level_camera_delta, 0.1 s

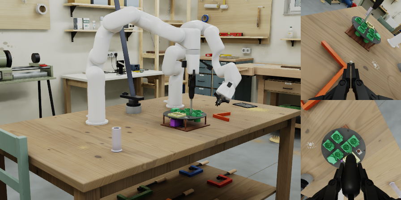R 220 256 1890, -1 100 -1, 6 -1 -100, 31. L 416 409 2148, -53 49 -69, -83 -47 30, 2. Camera 498, 0 18 98, 100 0 0

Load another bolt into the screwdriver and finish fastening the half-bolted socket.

R499505499500500500469 L473496469485520492498
